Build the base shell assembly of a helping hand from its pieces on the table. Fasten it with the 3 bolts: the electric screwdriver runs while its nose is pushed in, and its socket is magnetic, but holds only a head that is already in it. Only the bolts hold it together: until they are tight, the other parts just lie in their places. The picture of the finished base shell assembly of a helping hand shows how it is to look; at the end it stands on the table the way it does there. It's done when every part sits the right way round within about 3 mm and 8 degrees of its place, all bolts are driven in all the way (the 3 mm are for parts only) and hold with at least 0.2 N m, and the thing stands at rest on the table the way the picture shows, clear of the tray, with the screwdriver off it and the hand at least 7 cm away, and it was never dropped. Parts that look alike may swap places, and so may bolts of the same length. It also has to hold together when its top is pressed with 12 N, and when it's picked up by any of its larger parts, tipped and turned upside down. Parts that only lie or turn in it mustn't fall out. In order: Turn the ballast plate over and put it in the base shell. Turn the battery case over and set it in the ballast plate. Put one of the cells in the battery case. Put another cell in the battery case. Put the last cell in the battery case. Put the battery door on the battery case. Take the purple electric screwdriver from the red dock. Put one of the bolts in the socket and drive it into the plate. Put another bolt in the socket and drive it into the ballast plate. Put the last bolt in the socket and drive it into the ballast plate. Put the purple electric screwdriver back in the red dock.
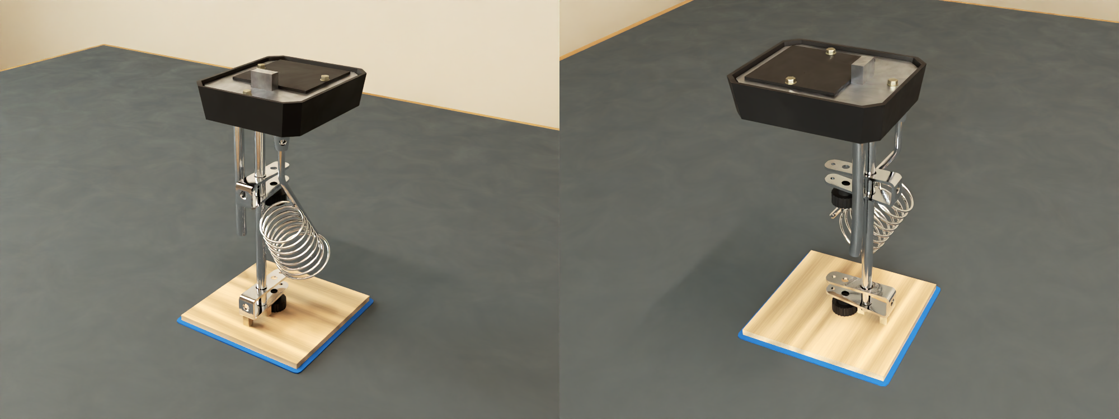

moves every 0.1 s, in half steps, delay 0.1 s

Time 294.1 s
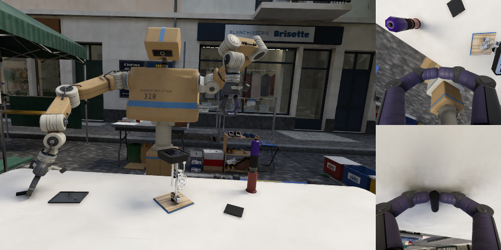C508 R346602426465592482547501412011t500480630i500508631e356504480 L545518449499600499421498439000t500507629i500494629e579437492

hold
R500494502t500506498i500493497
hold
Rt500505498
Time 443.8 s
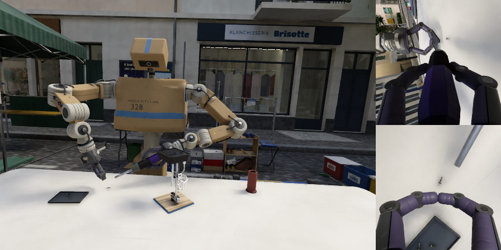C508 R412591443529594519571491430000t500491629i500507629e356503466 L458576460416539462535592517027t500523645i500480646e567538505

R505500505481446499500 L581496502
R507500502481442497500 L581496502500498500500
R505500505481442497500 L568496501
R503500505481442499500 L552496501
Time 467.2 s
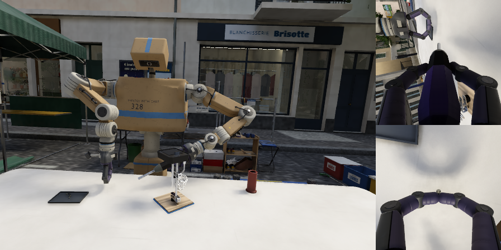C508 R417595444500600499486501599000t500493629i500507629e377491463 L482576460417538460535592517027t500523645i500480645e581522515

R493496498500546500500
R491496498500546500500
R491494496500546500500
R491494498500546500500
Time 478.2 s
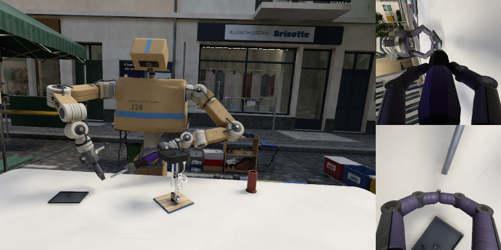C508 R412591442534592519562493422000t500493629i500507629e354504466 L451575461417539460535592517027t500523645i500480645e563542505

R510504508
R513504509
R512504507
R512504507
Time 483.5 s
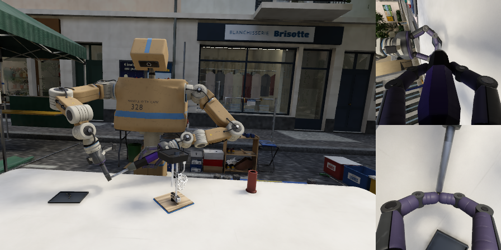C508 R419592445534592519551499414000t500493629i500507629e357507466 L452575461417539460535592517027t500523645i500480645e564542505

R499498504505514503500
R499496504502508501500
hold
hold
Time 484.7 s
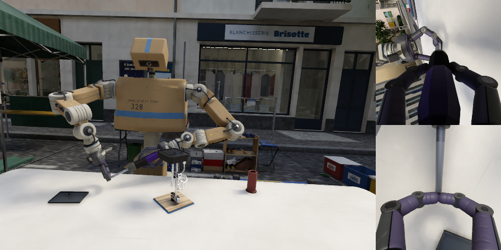C508 R419592446535592519541503409000t500493629i500507629e357511467 L452576461417538460541591502027t500523645i500480645e564541505

L499496502421534465500
R501496504 L498496500414538462500
L498496500416538462500
L499496502414538462500
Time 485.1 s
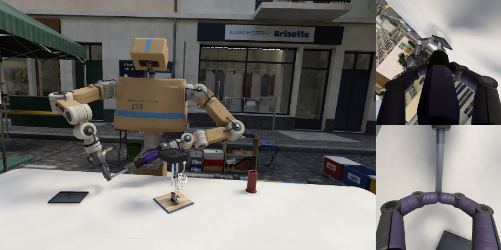C508 R419592446535592519541503409000t500493629i500507629e357511467 L452576460416536460554561442027t500523645i500480645e564541504

Rt500507496i500493497 L499498504419536465500
R500498502 L499498502426532467500e502492483
L498496500440526474500
R501498504i500492496 L499496502453522479500
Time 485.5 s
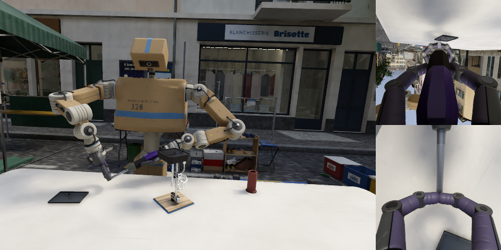C508 R419592446535592519541503409000t500495629i500505629e357511467 L452576460415535460543503410027t500523645i500479646e564539502

R501496504i500491495 L499496502472512489500t500474489
hold
R501496504t500506497
L498496500500500500500
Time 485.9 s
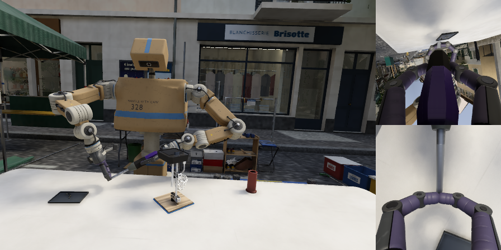C508 R419592446535592518541503409000t500495629i500505629e357511467 L452576460415535461536484408027t500523645i500479646e565538501

hold
Rt500506496
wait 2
Rt500502497i500494496
R500498502t500495499i500502499
Rt500490501i500509501
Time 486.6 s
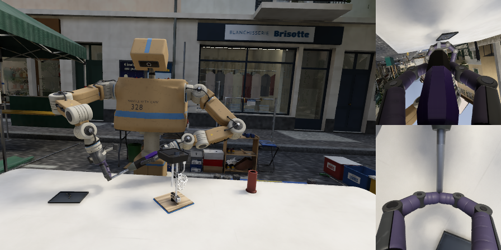C508 R419592446535592518541503409000t500495629i500505629e357511467 L452576460415535461535484408027t500523645i500479646e565538501

Rt500491502i500510502
R499498504t500492502
Rt500497500 L497496503
Li500536481
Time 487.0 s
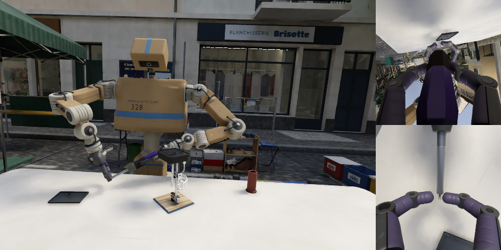C508 R420592446535592519542503409013t500484630i500514630e357511467 L452576460415535461536484408027t500523645i500479646e565538501

hold
hold
R498498500
hold
R499498502
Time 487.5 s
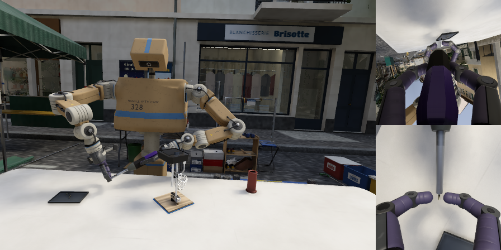C508 R419592446535592519541503409014t500484630i500515630e357511467 L452576460415535461536485408027t500523645i500479646e564539501

hold
hold
hold
hold
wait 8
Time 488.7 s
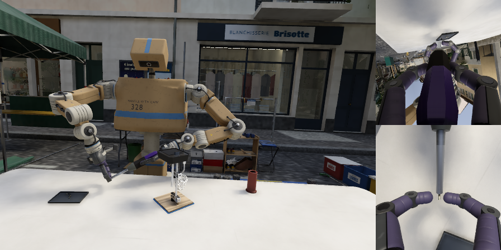C508 R419592446535592519541503409014t500484630i500515630e357511467 L452576460415535461536485408027t500523645i500479646e564539501

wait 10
Lt500475489
hold
hold
hold
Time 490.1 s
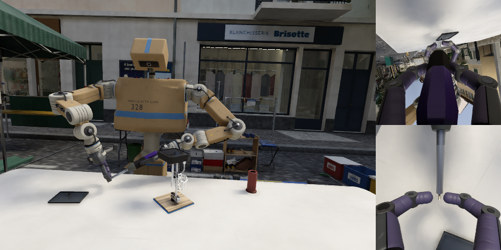C508 R419592446535592519541503409014t500484630i500515630e357511467 L452576460415535461536485408027t500523645i500479646e564539501

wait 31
Li500537480
hold
hold
hold
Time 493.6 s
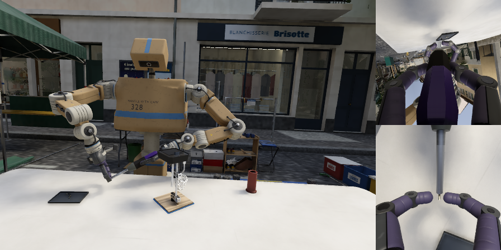C508 R419592446535592519541503409014t500484630i500515630e357511467 L452576460415535461536485408027t500523645i500479646e564539501

hold
hold
hold
hold
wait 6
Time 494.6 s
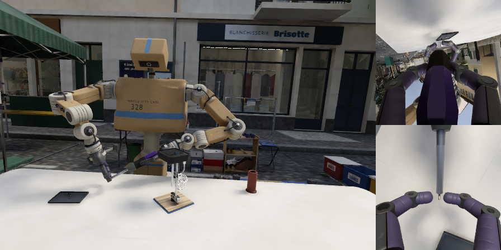C508 R419592446535592519541503409014t500484630i500515630e357511467 L452576460415535461536485408027t500523645i500479646e564539501

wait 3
R499496502
R494486500e501484496 L503494503
R487474497 L507492504t500475490
R477458498500500502500e485464498 L514486507502500500500
R467446498499500502500 L518480508504500499500
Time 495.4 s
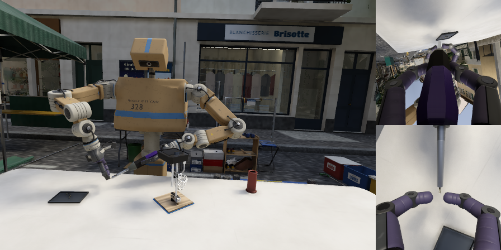C508 R417588445534592518541503409014t500484630i500515630e356509467 L453575460415535461536485408027t500523645i500479646e565538502

R455434501497498505500e466440503 L528464503512496497500
R441426505496498507500e463422507 L534446497524492496500
R433426513495498512500e458420515 L537428493536488495500
R432428517495498512500e460422521 L542410485542484493500
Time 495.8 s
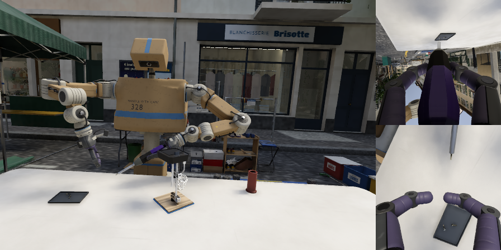C508 R406574445530594515542502409014t500484630i500515630e348496468 L460566460417542463539496408027t500523645i500479646e571530501

R431434520495498514500e463428526 L546410484545482489500
R428426516493498514500e465420534 L546398478547478488500
R425432521495498514500e471420538 L548404477546474486500
R429430520495496512500e475422541 L545404476544472487500t500474489
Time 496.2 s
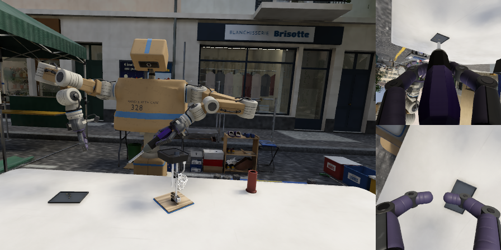C508 R391560448521597511543501410014t500484630i500515630e338479475 L470548457426559468553522418027t500523646i500480646e575510492

R428430518495496514500e478432543 L544402478544470487500
R428432518495498514500e483438546 L545404480542470485500
R428430516493498514500e486434551 L546400478542468485500
R428432518493498514500 L543400481539466484500e469406485
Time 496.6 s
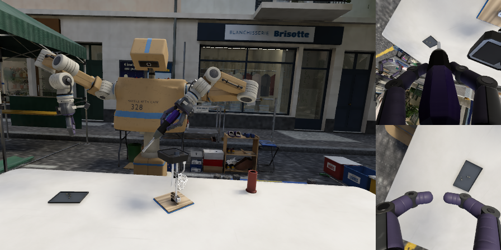C508 R375545452512599506545500410014t500484630i500515630e331464485 L480528453439575475571539441027t500523646i500480646e573489486

R434436517495498514500e495450547 L543398481537464482500e464392495
R444444516497498511500 L542402479535464483500e458390505
R456454513496498509500e503468528 L542410471533462483500e446390508
R469470510498498507500 L543426460532460479500e432394507
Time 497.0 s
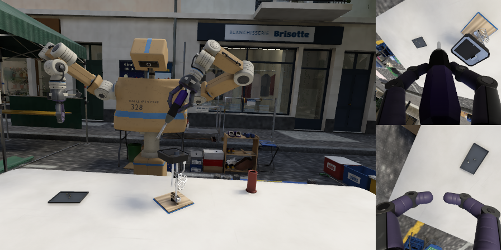C508 R361533455503600502546500411014t500484630i500515630e328453497 L490508448454587484587541474027t500523646i500480646e566468486

R483482504 L540448448528460480500
R494492501500500502500 L535468442522464482500
L526480448515472486500
R501498504 L519488460508480490500e433460496
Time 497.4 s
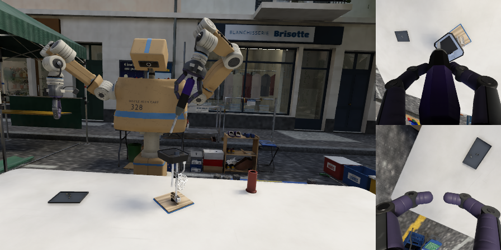C508 R358530455501600501546501411014t500484630i500515630e328451500 L498499437469595493595531506027t500523646i500480646e550448486

L513492478502488493500
hold
hold
hold
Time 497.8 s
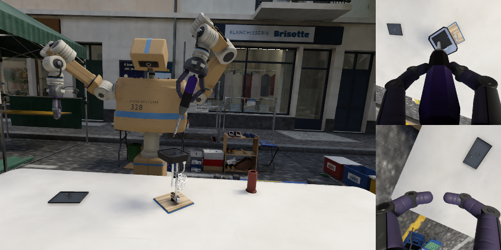C508 R358530456501600501546501411014t500484630i500515630e328451500 L500499433473596493595527513027t500523646i500480646e542443486

hold
hold
R500496502
R500488502e496508484 L501490504
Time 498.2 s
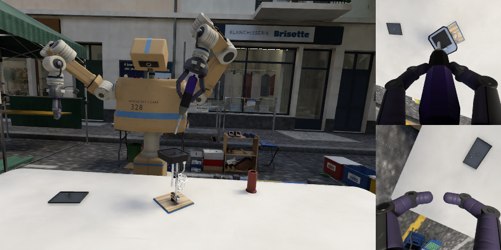C508 R358530456501600501546501411014t500484630i500515630e328451500 L500499433474596493595527513027t500523646i500480646e542443486

R500474502e493502481 L501474504e494478493
R500460502e499476488 L501458504e492464494
R500450502e504456493 L501448504e491452496
R501448504e504450493 L501446506e491448496
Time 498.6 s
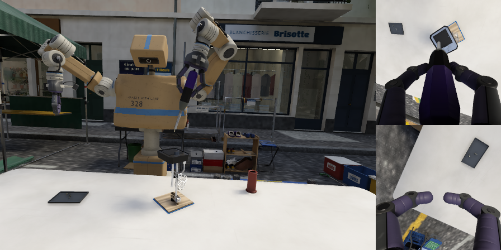C508 R358523455501600501546501411014t500484630i500515630e327449499 L500492433474596493595527513027t500523646i500480646e542439486

R501456504e504456493 L501454504e493454496
R500472502 L500470502e494470493
hold
R500496502
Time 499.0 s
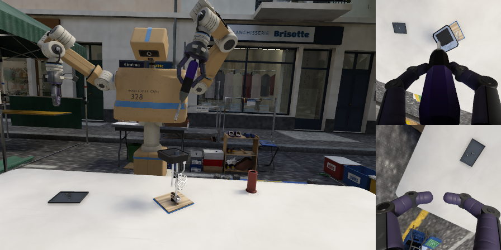C508 R358516455501600501546501411014t500484630i500515630e327440498 L500485433474596493595527513027t500523646i500480646e541430486

L501496504500500500500
hold
hold
hold
